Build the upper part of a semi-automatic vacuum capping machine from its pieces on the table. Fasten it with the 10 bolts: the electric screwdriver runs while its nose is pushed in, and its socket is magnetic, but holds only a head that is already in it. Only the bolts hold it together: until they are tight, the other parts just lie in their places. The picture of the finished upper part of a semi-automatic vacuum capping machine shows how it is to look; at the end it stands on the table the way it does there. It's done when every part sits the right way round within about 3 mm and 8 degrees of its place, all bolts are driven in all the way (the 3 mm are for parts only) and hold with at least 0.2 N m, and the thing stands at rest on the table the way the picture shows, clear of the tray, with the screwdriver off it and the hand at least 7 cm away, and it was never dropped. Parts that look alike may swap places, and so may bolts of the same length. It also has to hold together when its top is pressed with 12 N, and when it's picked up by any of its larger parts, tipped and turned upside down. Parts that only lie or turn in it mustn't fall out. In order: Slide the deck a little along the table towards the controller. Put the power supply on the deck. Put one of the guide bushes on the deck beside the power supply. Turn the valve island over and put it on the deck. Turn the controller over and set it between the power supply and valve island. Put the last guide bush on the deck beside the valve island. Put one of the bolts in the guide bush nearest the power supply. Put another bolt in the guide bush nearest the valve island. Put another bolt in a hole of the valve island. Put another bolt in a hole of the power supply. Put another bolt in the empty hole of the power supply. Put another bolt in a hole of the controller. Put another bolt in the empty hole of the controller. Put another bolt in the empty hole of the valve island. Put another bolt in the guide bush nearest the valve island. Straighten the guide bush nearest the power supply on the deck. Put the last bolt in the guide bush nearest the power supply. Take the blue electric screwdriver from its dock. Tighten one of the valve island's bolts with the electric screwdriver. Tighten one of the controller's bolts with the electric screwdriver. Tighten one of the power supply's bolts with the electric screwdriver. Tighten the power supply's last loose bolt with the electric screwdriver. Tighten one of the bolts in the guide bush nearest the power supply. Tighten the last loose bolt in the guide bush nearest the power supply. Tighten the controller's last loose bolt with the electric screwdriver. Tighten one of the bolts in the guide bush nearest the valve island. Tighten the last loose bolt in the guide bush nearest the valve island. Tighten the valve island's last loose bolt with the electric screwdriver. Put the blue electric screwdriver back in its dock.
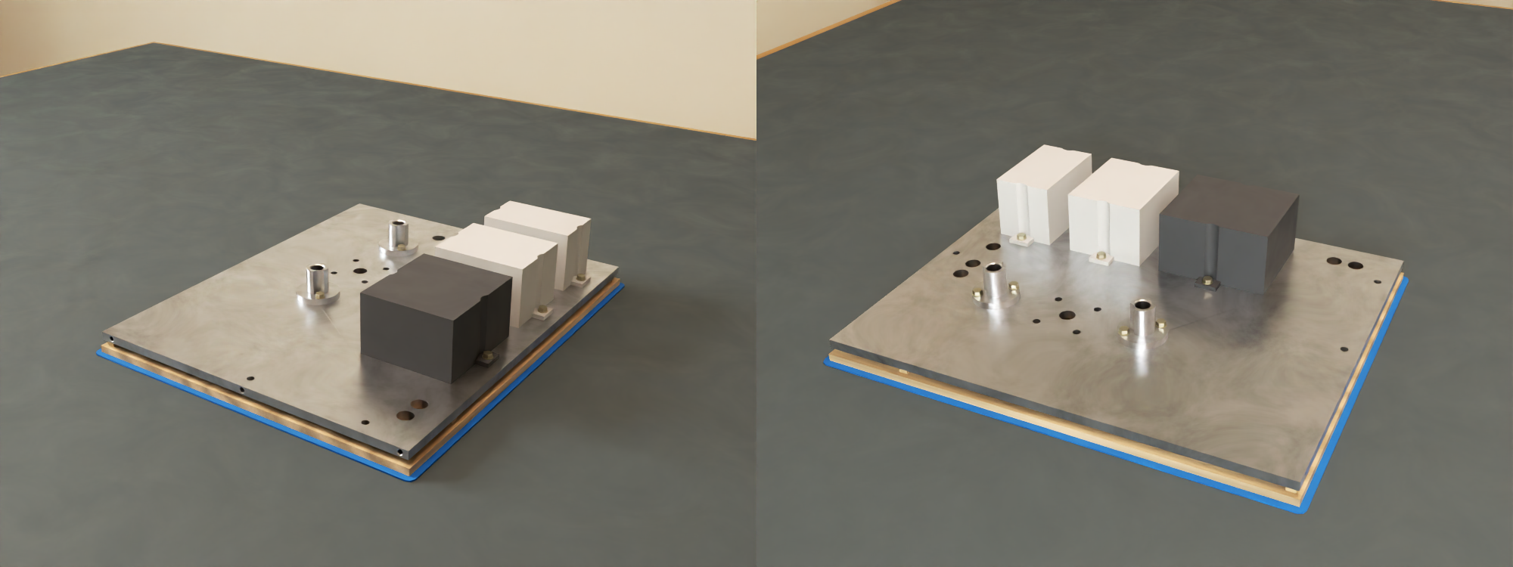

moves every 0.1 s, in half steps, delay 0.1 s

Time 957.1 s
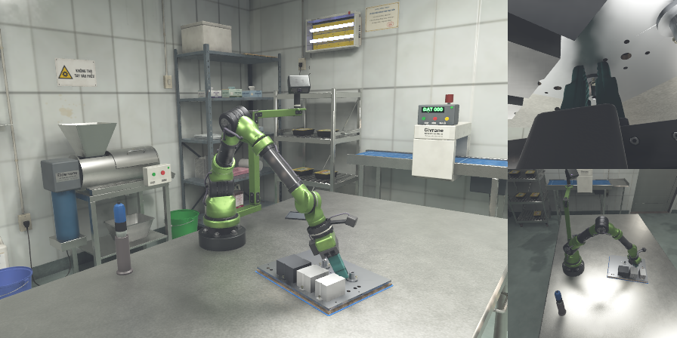C510 R558620493542591492518501598012e486514527

hold
hold
hold
hold
hold
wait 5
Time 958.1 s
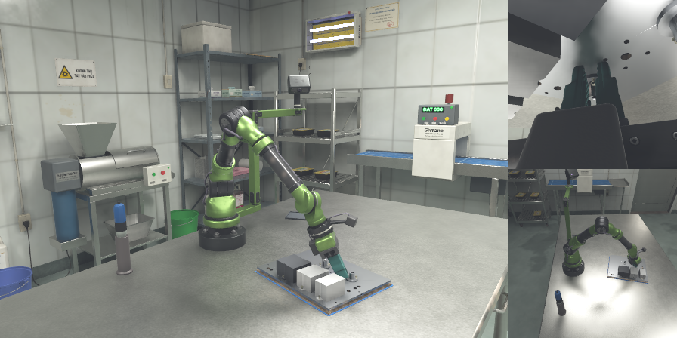C510 R558620493542591492518501598012e486514527

hold
hold
hold
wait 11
R499500499
R497498497
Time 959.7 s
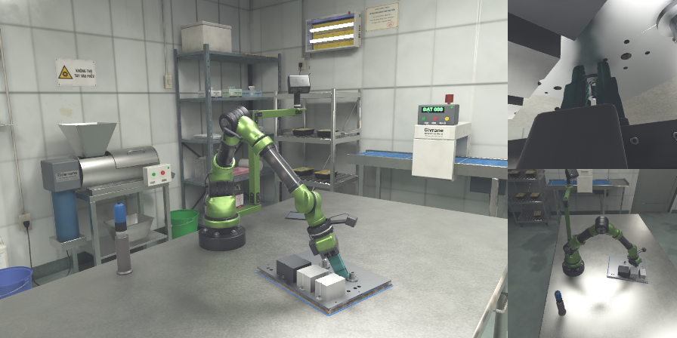C510 R558620493542591492518501598012e486514527

R496490499
R492480500
R483464503
R475450506500500503540e466472525
R463438506
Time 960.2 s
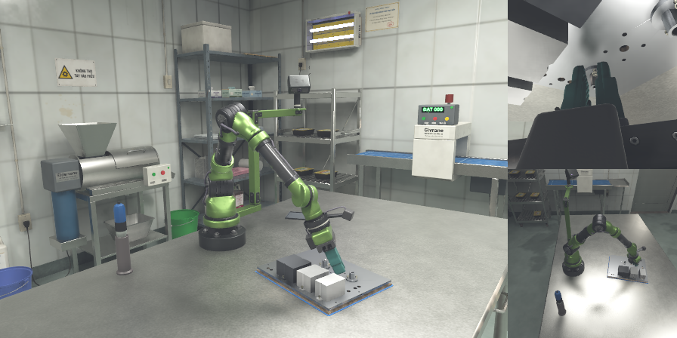C510 R555614493541591491518502598012e483511529

R452432506
R435436511501500501500
R418446514501500504500
R405462515503500506500e473462578
R398474517503500506500e490466583
